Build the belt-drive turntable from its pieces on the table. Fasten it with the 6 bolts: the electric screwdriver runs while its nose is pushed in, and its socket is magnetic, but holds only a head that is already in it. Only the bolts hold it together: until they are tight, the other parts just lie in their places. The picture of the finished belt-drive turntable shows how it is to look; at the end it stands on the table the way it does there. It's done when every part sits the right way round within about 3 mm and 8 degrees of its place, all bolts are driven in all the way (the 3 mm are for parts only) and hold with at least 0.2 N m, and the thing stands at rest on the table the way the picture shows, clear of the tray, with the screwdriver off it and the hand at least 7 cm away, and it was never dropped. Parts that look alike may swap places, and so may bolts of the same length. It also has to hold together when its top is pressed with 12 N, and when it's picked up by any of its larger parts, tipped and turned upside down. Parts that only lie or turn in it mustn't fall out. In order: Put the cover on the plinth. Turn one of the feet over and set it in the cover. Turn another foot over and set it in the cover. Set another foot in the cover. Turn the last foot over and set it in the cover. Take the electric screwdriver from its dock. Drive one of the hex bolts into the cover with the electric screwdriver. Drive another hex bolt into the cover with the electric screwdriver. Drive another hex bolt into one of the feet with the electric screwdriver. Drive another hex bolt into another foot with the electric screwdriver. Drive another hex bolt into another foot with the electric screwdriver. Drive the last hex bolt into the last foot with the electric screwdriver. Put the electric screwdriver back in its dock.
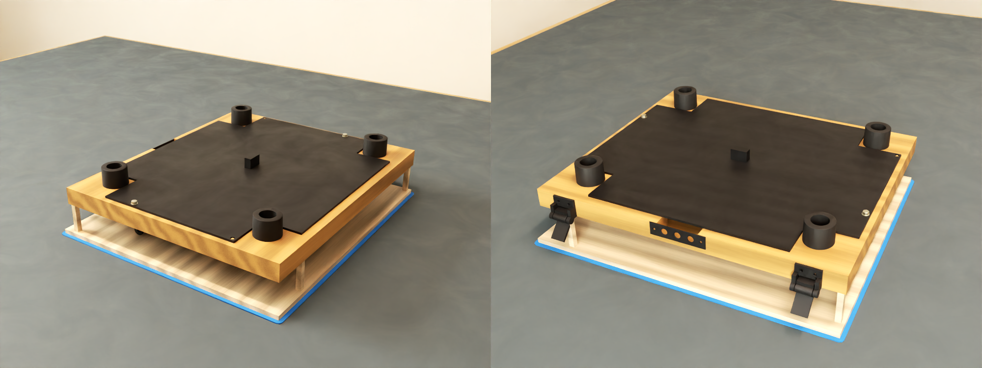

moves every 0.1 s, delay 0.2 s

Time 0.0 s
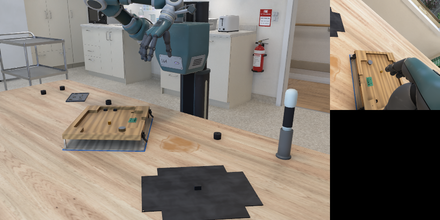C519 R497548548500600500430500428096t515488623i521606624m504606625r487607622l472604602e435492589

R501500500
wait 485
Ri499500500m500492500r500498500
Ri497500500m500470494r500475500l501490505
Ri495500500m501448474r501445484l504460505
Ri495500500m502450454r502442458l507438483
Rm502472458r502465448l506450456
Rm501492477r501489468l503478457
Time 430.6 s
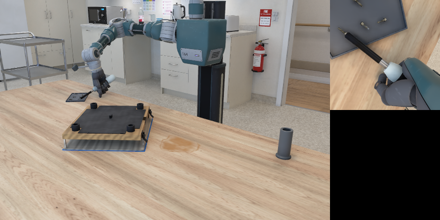C519 R424615646553572454474565571000t535564603i520538567m505536568r491533563l478531561e438533720

R492499493
R492499494l500508488
R491499495
R491499495
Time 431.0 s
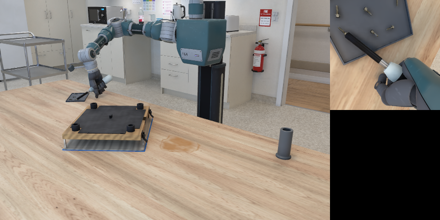C519 R419615643553571454474565571000t535564603i520538567m505536568r491533563l478531560e436532716

R490499495
R490499495
R491499495501501500500
R493499494501502500500
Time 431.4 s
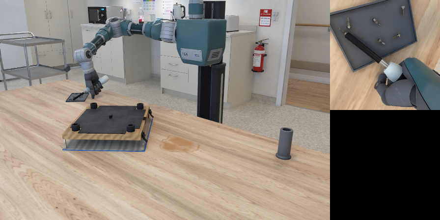C519 R414615641553572454474565571000t535564603i520538567m505536568r491533563l478531560e435532712

R496499495500502499500
hold
R501499500501501500500
hold
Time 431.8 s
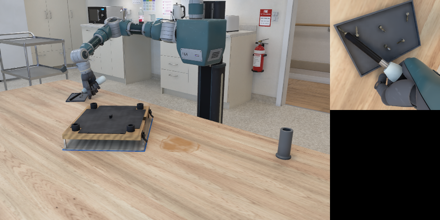C519 R412615639552571453476565572000t535564603i520538567m505536568r491533563l478531560e434532710

Ri501508489
hold
hold
hold
hold
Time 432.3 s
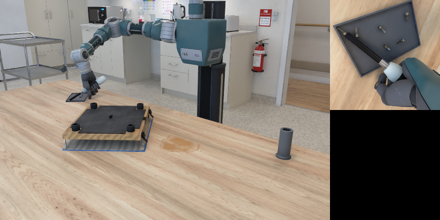C519 R413615639551572453476565572000t535564603i520538567m506536568r491533563l478531560e434532710

hold
hold
hold
hold
hold
hold
Ri501509490
Rl500507487
hold
hold
hold
hold
Rl500508488
hold
hold
Rr499509491
hold
Ri500509490
hold
hold
hold
hold
hold
Rr499509492
hold
Ri501509490
hold
hold
Rl501508488
hold
hold
hold
hold
Rl499510487
hold
hold
hold
hold
hold
hold
hold
hold
hold
hold
hold
hold
Rl499510488
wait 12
Rl500510487
hold
Rm499508493
hold
Rl499510487
hold
R501499500
R501499498500501499500m500508493
R501499497500502499500
R501499497501502499500
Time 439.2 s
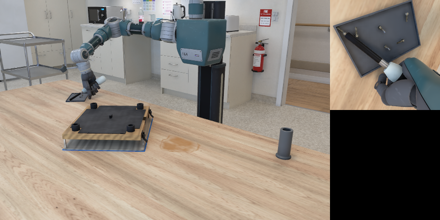C519 R412615639551571452476565572000t535564603i520538567m505536567r491533563l478531560e434532710

R501499497501502499500
R500499497501503499500
R500499497497504499500
R501499497491505498500
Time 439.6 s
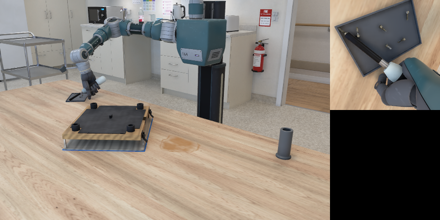C519 R412615637550571451479565573000t535564603i520538567m505536567r491533563l478531560e433532709

R501499497487505496500
R501499496485505496500
R502498496485506496500
R502498496485506496500m500508493
